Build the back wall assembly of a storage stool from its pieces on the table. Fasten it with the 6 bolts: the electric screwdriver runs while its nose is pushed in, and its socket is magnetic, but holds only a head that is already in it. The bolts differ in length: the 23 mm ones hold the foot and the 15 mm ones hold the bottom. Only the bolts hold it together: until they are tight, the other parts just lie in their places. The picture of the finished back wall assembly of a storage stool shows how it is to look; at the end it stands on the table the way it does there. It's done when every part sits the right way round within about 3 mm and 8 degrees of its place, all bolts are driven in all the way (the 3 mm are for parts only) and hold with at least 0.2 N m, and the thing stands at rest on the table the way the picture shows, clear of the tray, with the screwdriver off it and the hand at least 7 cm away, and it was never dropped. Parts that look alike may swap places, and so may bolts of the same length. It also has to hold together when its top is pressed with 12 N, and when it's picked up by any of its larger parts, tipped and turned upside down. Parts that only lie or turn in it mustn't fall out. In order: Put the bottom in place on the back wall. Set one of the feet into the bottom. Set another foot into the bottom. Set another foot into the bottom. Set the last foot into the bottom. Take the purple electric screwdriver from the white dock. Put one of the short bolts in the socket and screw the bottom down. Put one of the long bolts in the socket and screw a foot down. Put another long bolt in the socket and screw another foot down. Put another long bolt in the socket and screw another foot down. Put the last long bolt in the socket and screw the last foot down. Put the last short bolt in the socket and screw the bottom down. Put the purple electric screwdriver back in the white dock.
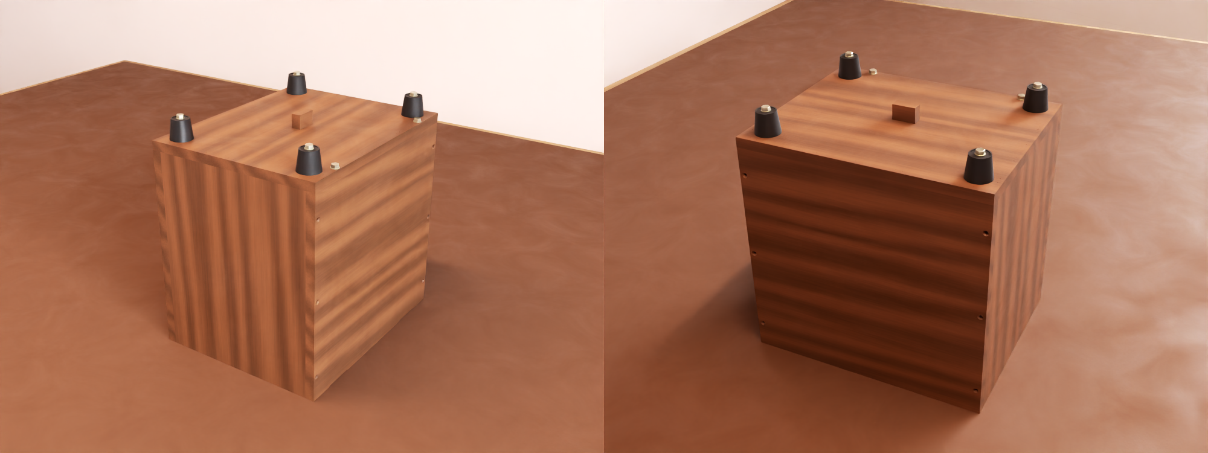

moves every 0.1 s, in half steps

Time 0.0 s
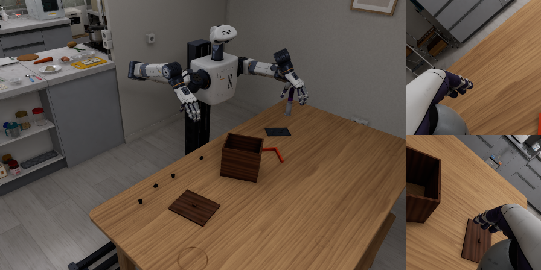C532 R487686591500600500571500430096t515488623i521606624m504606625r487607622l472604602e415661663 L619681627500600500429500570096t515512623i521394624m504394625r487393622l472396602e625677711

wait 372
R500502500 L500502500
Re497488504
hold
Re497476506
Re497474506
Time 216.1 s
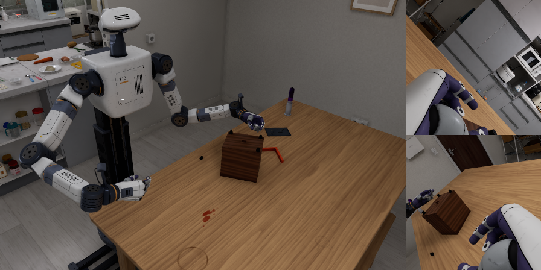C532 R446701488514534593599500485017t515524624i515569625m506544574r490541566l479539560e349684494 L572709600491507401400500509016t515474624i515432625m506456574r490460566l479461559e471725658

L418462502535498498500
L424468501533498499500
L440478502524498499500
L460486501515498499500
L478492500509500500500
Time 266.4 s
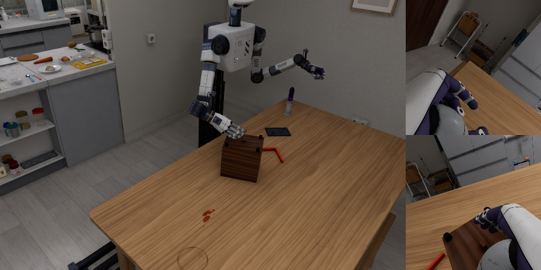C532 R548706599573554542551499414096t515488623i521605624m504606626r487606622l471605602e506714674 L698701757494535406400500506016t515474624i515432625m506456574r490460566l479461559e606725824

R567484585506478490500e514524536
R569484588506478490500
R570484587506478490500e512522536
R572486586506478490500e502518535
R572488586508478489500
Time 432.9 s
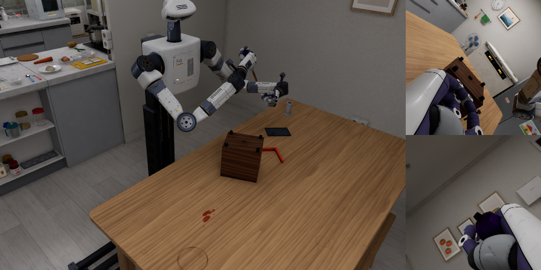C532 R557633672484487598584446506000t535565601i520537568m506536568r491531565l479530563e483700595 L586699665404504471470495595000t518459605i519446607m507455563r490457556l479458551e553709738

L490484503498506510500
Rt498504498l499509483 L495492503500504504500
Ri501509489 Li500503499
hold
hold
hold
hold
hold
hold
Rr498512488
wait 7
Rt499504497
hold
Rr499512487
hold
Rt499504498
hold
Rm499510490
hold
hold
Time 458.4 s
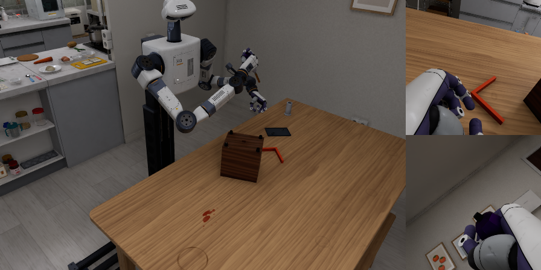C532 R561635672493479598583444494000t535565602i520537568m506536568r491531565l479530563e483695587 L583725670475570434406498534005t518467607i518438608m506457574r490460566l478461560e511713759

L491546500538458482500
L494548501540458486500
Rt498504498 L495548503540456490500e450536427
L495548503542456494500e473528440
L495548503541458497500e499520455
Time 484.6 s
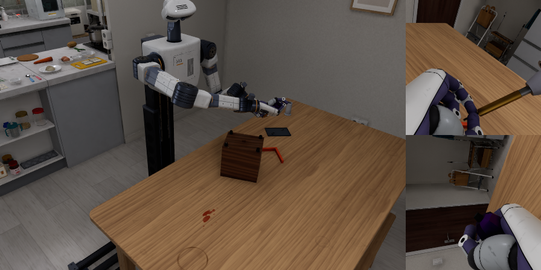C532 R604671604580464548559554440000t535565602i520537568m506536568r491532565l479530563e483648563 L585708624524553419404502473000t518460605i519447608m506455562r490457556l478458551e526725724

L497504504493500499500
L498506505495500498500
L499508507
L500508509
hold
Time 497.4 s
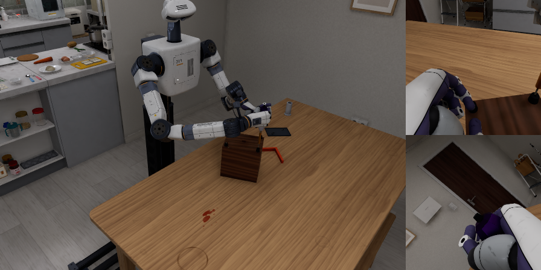C532 R577671584539496592591488461000t535565602i520538568m505536568r491532564l479530563e458696567 L568709599498587450400500506005t517467606i518439608m506456574r490460566l479461559e546717692

R498502501
R500502500
R500504500t499503498
Rm500510490
R500502500
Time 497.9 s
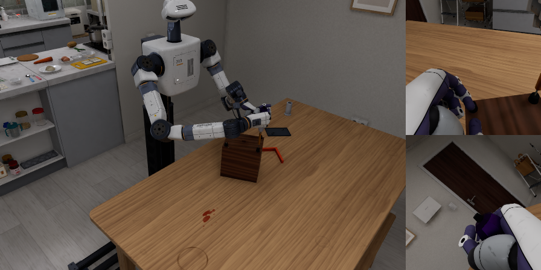C532 R577672584539496592591488461000t535565602i520538568m506536568r491532564l479530563e458697568 L568710599498587450400500506005t517467606i518439608m506456574r490460566l479461559e546717692

hold
R498502501
R500502500l500509485
R500504500
R500506500m499509490
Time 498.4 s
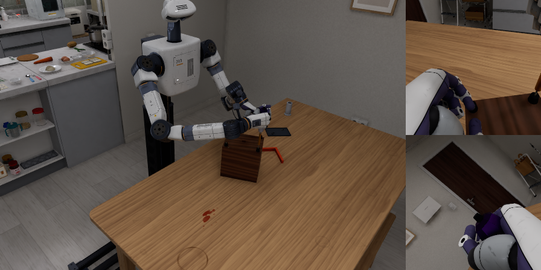C532 R577673584539496592591488461000t535565602i520538568m506536568r491532564l479530563e458697568 L568710599498587450400500506005t517467606i518439608m506456574r490460566l479461559e546717692

R498510501
R498512501
R498508501
Ri502509489
R498500501r498512488
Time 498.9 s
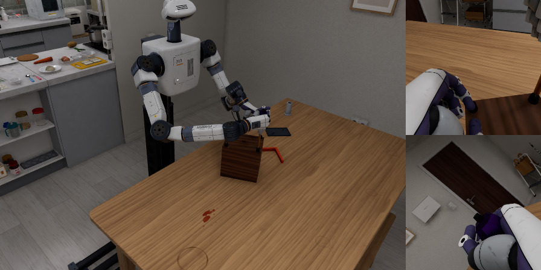C532 R576675584539495592591488461000t535565602i520538568m505536568r491532564l479530563e458698569 L568710599498587450400500506005t517467606i518439608m506456574r490460566l479461559e546717692

R498502501
R500504500
hold
R501502502m500510490
hold
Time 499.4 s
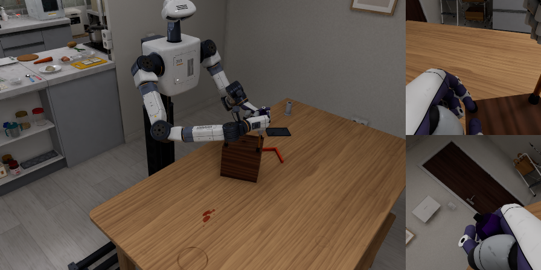C532 R577676584539496592591488461000t535565602i520538568m505536568r491532564l479530563e458698569 L568710599498587450400500506005t517467606i518439608m506456574r490460566l479461559e546717692

R498502501
R500502500
R500504500
R500498500
Rm501509489
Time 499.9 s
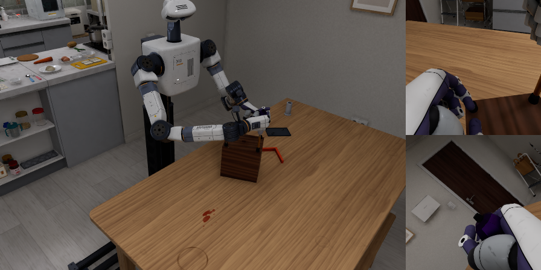C532 R576676584539496592591488461000t535565602i520538568m505536568r491532564l479530563e458698569 L568709599498587450400500506005t517467606i518439608m506456574r490460566l479461559e546717692

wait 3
Rl499509484
Rm500510490r499512488
hold
hold
Ri501509488
hold
Rt499504498m499509490l500509484
hold
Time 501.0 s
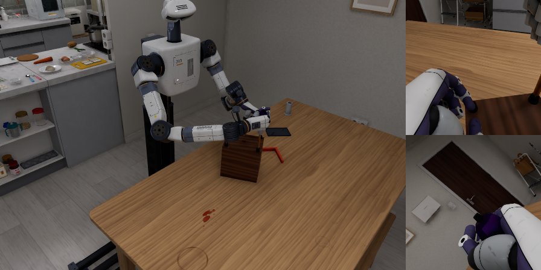C532 R576676584539496592591488461000t535565602i520537568m506536568r491532564l479530562e458698569 L568710599498587450400500506005t517467606i518439608m506456574r490460566l479461559e546717692

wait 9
Rm500510490
hold
hold
hold
hold
Ri501509489
hold
Rm501509489
hold
hold
hold
hold
Rm500510490
hold
hold
Rt498503498l499509484
hold
hold
Rm499509490
hold
hold
R500502500i502509489
R500506500
R501512502
R500514500
R500512500
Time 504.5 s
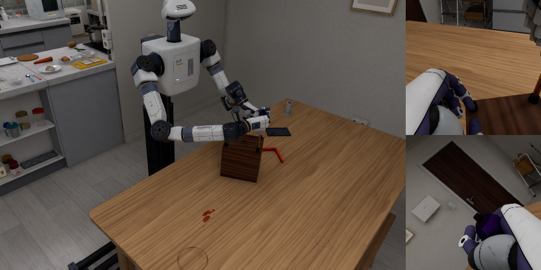C532 R576677584539496592591488461000t535565602i520538568m505536568r491532564l479530562e458699570 L568709599498587450400501506005t517467606i518439608m506456574r490460566l479461559e546717692

hold
Rl500509484
R501510497m500510490
Rr498512487
Rt499504498
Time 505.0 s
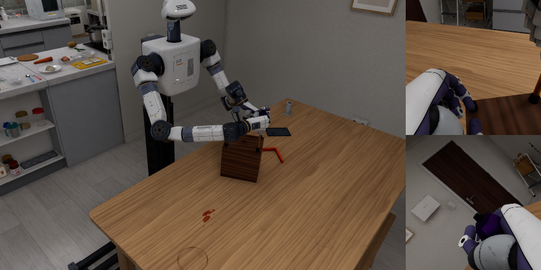C532 R576677584539497592591488461000t535565602i520538568m505536568r491532564l479530563e458699570 L568709599498587450400501506005t517467606i518439608m506456574r490460566l479461559e546717692

hold
hold
Rr498512488
R499510498e512530536
hold
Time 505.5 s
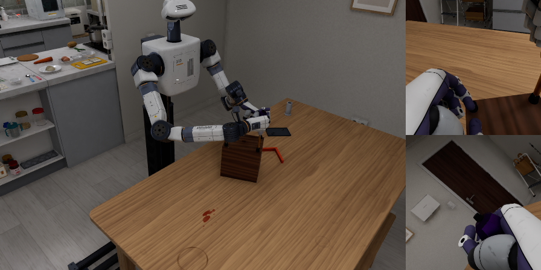C532 R576677584539497592591488461000t535565602i520538568m505536568r491532564l479530563e459700571 L568709599498587450400501506005t517467606i518439608m506456574r490460566l479461559e546717692

R501512497
hold
Rm500509489
Ri501509488
R501510497
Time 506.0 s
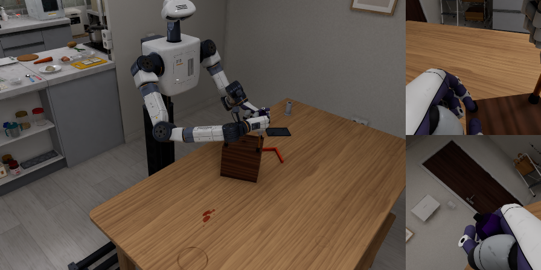C532 R576677584539497592591488461000t535565602i520538568m505536568r491532564l479530563e460702574 L568709599498587450400501506005t517467606i518439608m506456574r490460566l479461559e546717692

Rt499504497
hold
Rr499512488
R501510497
hold
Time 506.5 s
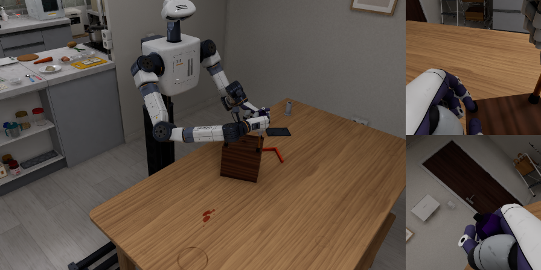C532 R576677584539497592591488461000t535565602i520537568m506536568r491532564l479530562e460702574 L568709599498587450400501506005t517467606i518439608m506456574r490460566l479461559e546717692

Rm500510490
R501510497
hold
hold
R501510497
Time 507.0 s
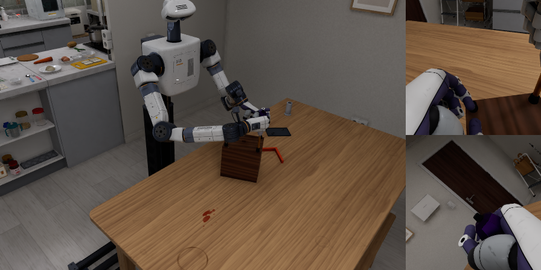C532 R576678584539497592591488461000t535565602i520538568m506536568r491532564l479530562e460702574 L568709599498587450400501506005t517467606i518439608m506456574r490460566l479461559e546717692

Ri501509489l499509484
hold
R500510496
hold
R501510497
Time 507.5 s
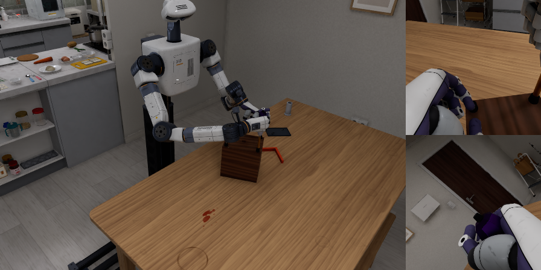C532 R576678584539497592591488461000t535565602i520538568m506536568r491532564l479530562e460702574 L568709599498587450400501506005t517467606i518439608m506456574r490460566l479461559e546717692

R501512497r498512488
Rt498503498
hold
hold
hold
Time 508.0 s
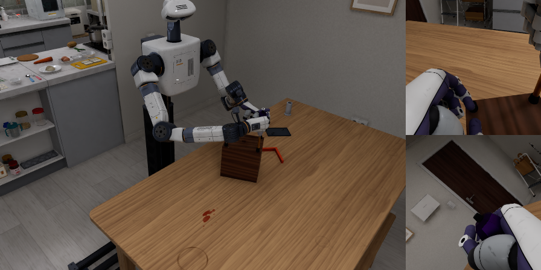C532 R576678584539497592591488461000t535565601i520538568m506536568r491532564l479530562e460702574 L568709599498587450400501506005t517467606i518439608m506456574r490460566l479461559e546717692

hold
hold
hold
R501512497
Rt499503499
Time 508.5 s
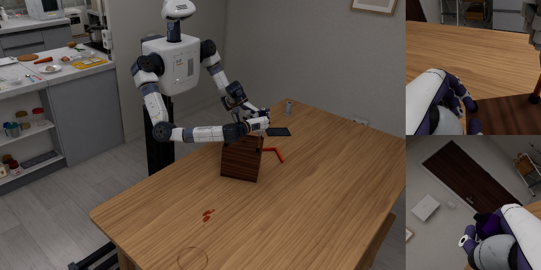C532 R576678584539497592591488461000t535565601i520538568m506536568r491532564l479530562e460702574 L568709599498587450400501506005t517467606i518439608m506456574r490460566l479461559e546717692

hold
hold
hold
hold
hold
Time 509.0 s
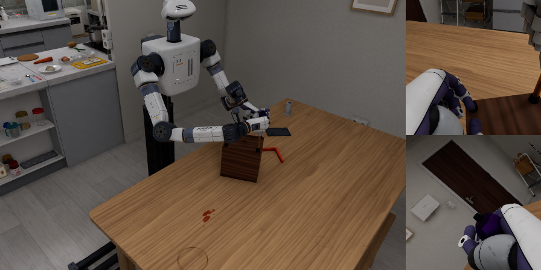C532 R576678584539497592591488461000t535565602i520538568m506536568r491532564l479530562e460702574 L568709599498587450400501506005t517467606i518439608m506456574r490460566l479461559e546717692

hold
Rt499504497l500509484
hold
hold
R501512497
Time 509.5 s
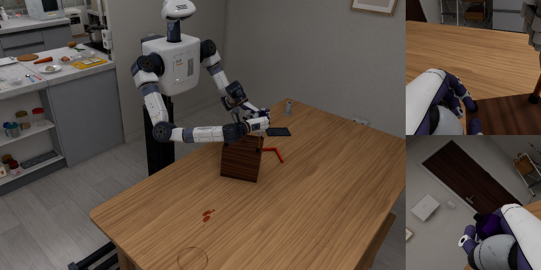C532 R576678584539497592591488461000t535565602i520538568m506536568r491532564l479530563e460702574 L568709599498587450400501506005t517467606i518439608m506456574r490460566l479461559e546717692

hold
hold
hold
Rm499510490
hold
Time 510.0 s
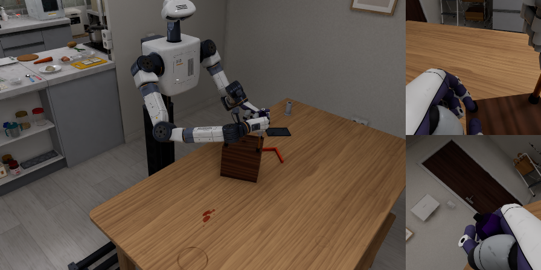C532 R576679584539497592591488461000t535565602i520538568m505536568r491532564l479530562e460702574 L568709599498587450400501506005t517467606i518439608m506456574r490460566l479461559e546717692

hold
Rr499512489
R500512496
Rl499509484
hold
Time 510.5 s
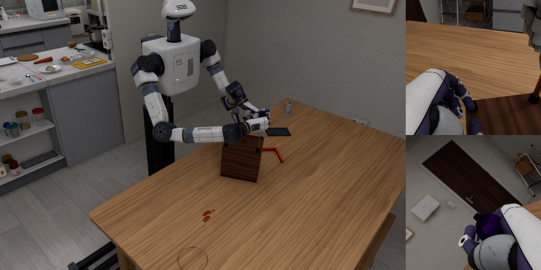C532 R576679584539497592591488461000t535565602i520538568m505536568r491532565l479530563e460703574 L568709599498587450400501506005t517467606i518439608m506456574r490460566l479461559e546717692

R501510497
hold
R501512497m500510490
hold
hold
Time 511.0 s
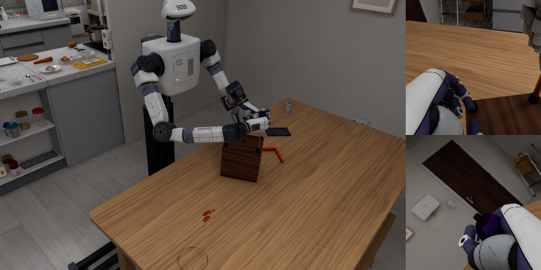C532 R576679584538497592591487462000t535565602i520538568m505536568r491532564l479530562e460703574 L568709599498587450400501506005t517467606i518439608m506456574r490460566l479461559e546717692

hold
Rr498512488
hold
hold
hold
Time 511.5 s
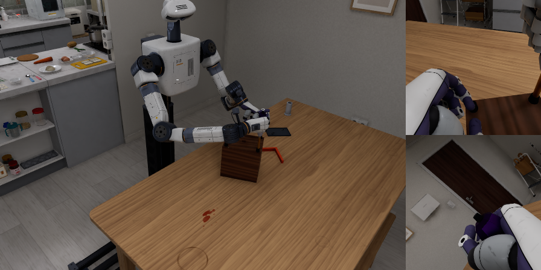C532 R576679584539497592591487461000t535565602i520538568m505536568r491532564l479530562e460703574 L568709599498587450400501506005t517467606i518439608m506456574r490460566l479461559e546717692

Ri502509489
R500508496502502499500r499512488l500509484
R498504496
R492502497502502495500
R486502498502500490500i501509489
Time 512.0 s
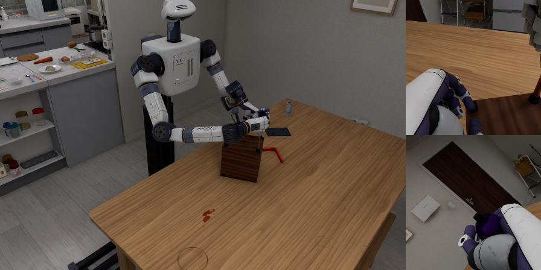C532 R576678584539496592591486461000t535565602i520538568m505536568r491532564l479530562e459703575 L568709599498587450400500506005t517467606i518439608m506456574r490460566l479461559e546717692

R479504499500500487500
R477502499501500484500
R475504500501500484500
R473504500501500481500
R471506501501500481500m500509490
